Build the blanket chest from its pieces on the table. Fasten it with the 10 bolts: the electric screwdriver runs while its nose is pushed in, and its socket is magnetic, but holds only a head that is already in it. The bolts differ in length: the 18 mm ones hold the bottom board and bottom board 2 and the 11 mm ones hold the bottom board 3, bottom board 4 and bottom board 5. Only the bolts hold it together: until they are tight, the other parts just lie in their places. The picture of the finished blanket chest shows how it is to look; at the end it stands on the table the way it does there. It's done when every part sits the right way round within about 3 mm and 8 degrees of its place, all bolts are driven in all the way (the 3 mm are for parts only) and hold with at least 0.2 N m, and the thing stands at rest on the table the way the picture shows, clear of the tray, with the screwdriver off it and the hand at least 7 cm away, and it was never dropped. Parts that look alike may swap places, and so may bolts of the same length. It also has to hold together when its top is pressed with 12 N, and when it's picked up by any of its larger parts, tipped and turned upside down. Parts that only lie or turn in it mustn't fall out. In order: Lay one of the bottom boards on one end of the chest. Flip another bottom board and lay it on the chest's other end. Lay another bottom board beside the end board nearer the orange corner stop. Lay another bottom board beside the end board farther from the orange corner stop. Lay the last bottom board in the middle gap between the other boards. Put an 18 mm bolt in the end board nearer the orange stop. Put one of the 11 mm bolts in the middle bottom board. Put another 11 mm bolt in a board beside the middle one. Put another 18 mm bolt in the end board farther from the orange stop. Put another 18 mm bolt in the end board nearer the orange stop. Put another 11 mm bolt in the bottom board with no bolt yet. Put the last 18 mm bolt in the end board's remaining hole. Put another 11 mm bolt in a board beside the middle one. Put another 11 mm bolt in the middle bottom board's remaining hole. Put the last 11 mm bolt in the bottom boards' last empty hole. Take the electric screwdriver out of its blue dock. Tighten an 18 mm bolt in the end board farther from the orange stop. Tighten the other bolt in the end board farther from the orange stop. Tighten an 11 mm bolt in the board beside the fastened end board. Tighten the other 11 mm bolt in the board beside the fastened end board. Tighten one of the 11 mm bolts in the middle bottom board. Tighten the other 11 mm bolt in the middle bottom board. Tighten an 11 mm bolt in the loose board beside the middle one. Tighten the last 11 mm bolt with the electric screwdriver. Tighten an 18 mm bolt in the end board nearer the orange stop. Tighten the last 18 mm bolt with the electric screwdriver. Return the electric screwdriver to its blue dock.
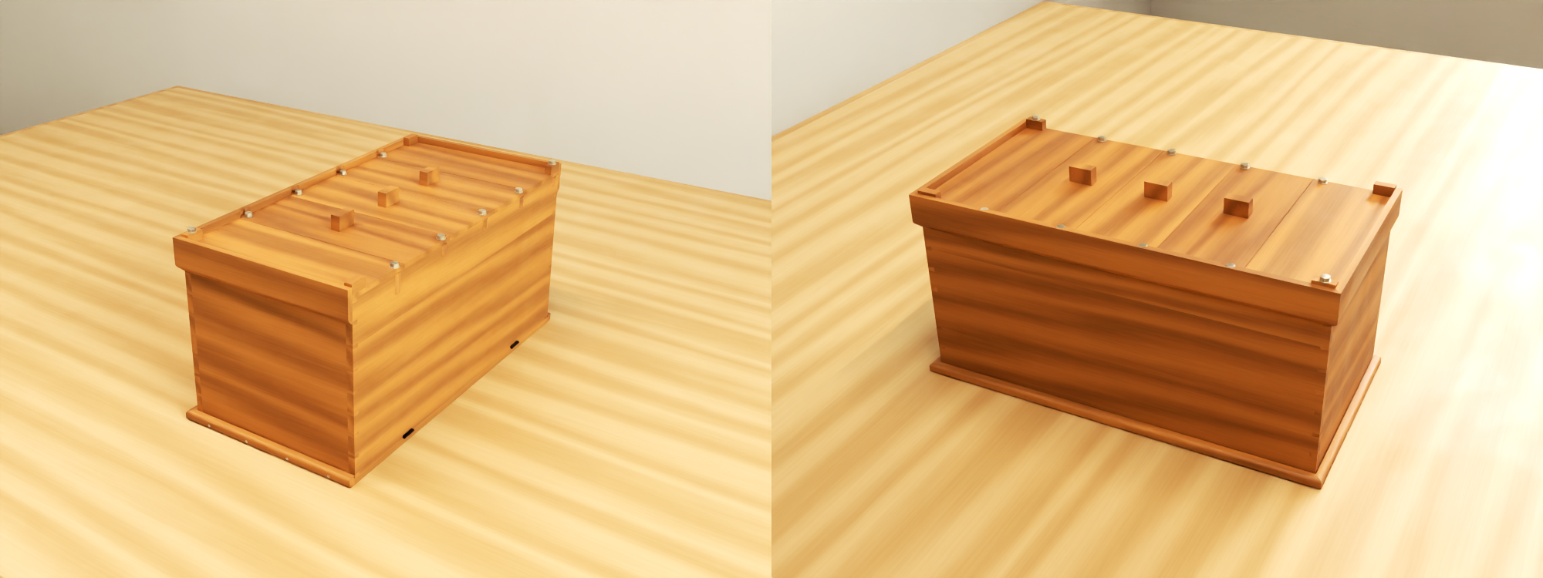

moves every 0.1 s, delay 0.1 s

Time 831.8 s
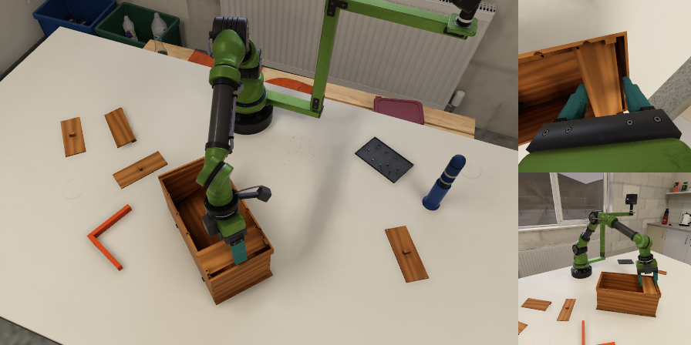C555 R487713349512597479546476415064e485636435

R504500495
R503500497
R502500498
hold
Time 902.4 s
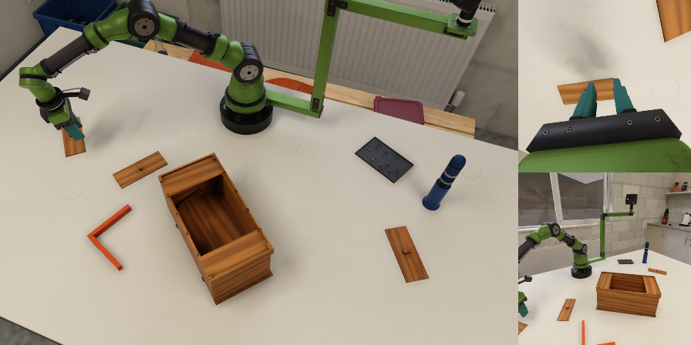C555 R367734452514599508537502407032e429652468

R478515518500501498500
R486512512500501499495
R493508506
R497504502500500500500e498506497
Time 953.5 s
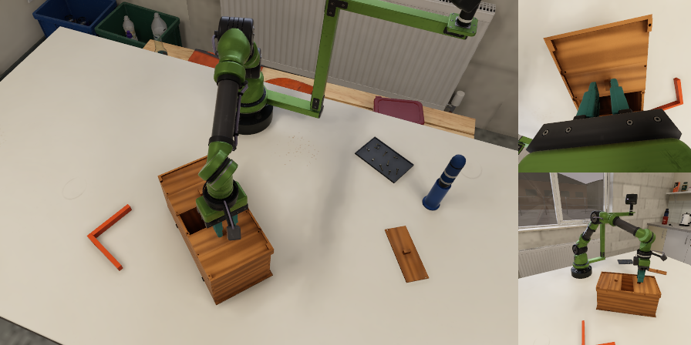C555 R482707359500600501413500451024e488636435

R527480501500491497500
R537485501500489497500
R545490501500488496500
R549495501500488496500
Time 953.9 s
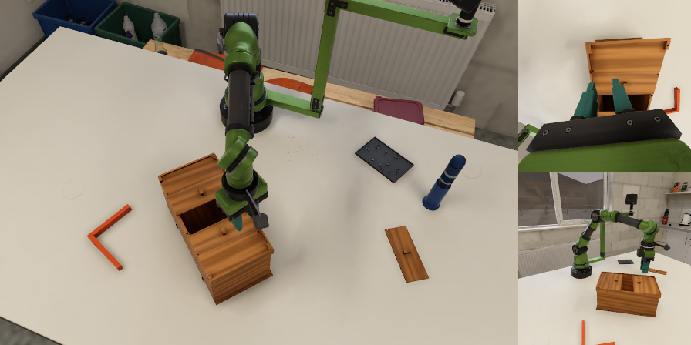C555 R496700360504600501421504439030e491635437

R550498501500488496500
R550500501500488495500
R550500501500487495500
R550500501499487495500
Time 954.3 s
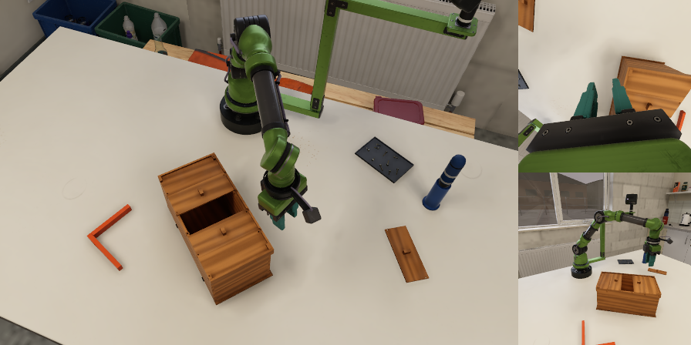C555 R518699360511599502434509425030e496636436

R550500501499488495500
R550500502499488495500
R550499503498488495500
R551499503498488495500
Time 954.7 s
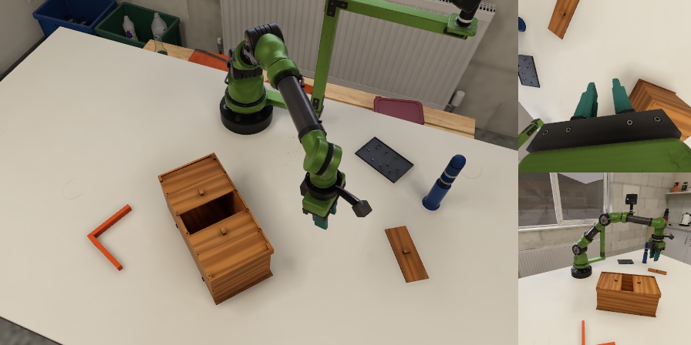C555 R540699361517598504451512414030e503639433

R551500502498487495500
R551502501498487495500
R550505500497488495500
R548510501497488495500
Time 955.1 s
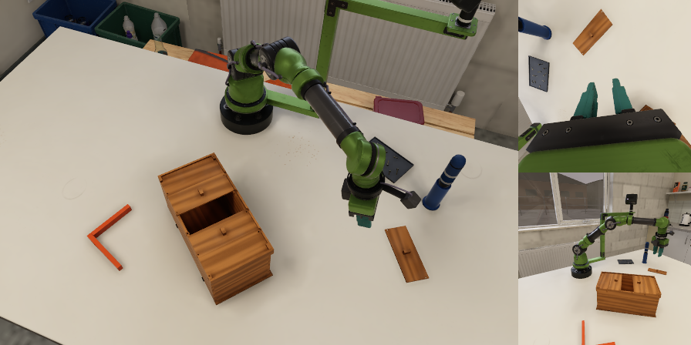C555 R563699362523597505469512406030e511646429

R546515501497488495500
R543522501497488495500
R540527501497488495500
R535532500497488495500
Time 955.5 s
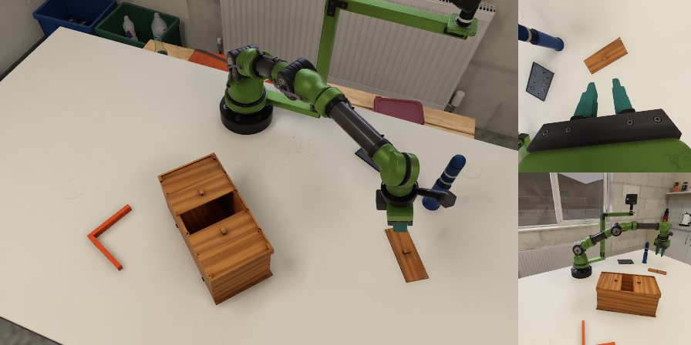C555 R582707363529596506488509401030e521657425

R530538500496489494500
R525542500496489494500
R519544500496489495500
R513542499496490495500
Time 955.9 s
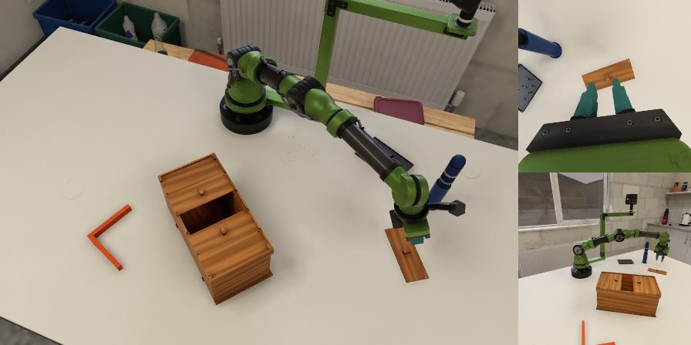C555 R595724363535593506506504400030e527667422

R509537499497492496500
R505529500498495498500
R502519500499497498500
R500510499
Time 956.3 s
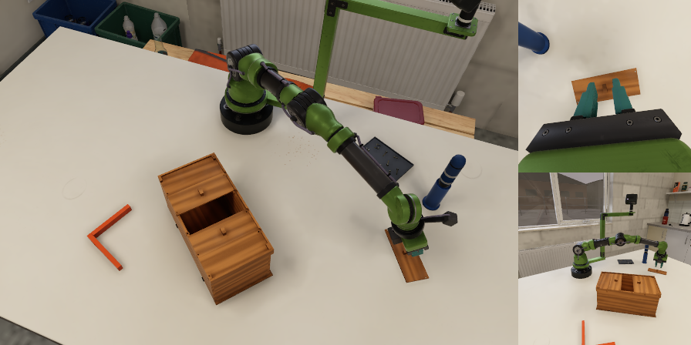C555 R599739364539592507517500402030e528675420

hold
hold
hold
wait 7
R500502501
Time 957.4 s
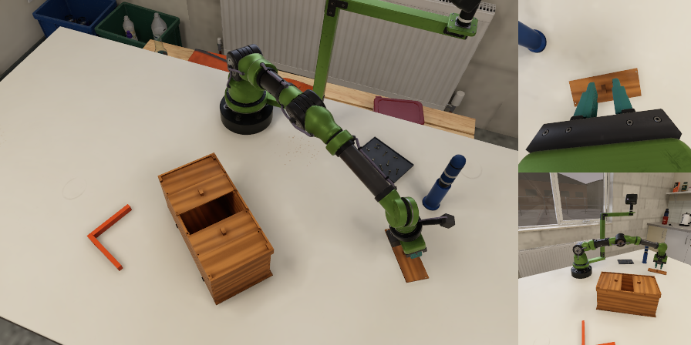C555 R598741363540591507518500402030e528675420

R500504502500499500500
R500507502e497503497
R500510502500499500500
R500511501
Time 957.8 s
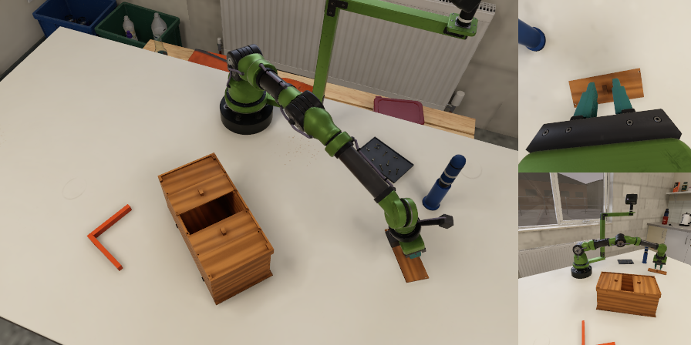C555 R598743364540591508519500402030e527676419

R500509501
R500507500
R500505500
hold
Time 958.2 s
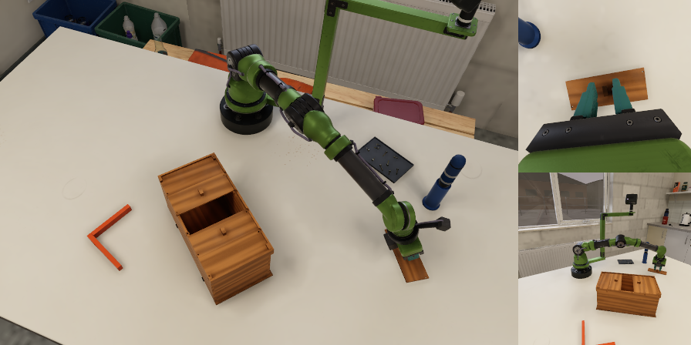C555 R598747364540591508519500402030e527677418

R500501500
R500500500500500500470
hold
hold
hold
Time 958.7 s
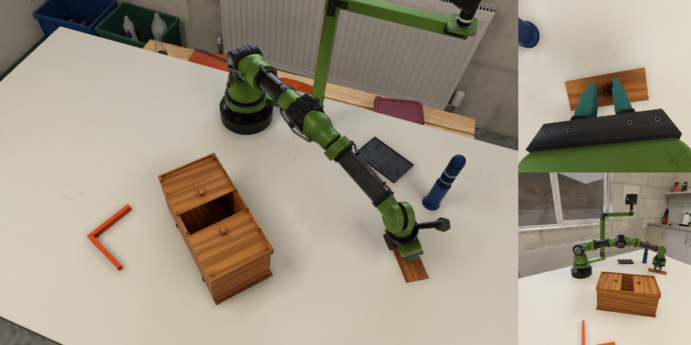C555 R599747365540591508519500402023e527678418

hold
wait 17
R500499500
R500497500
R500494500
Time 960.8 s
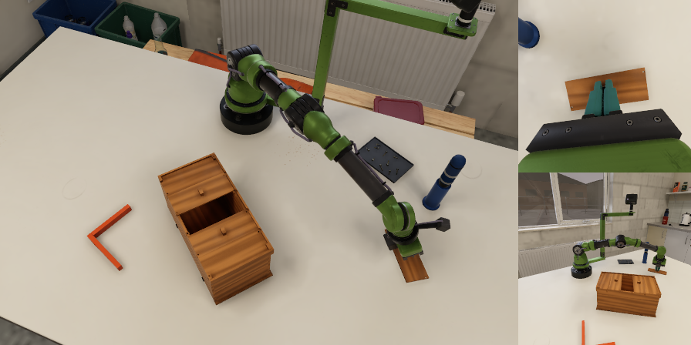C555 R599747365540591508519500402007e527678418

R500490500
R499483500500501501500
R498475500500503501500
R495466500501506502500
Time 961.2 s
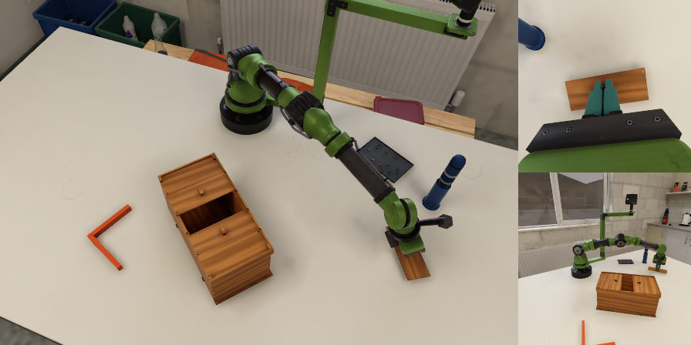C555 R598742365539592508519500402007e527675419

R492460501501509503500
R488456502501510503500
R481454501502511503500
R475455501502512503500
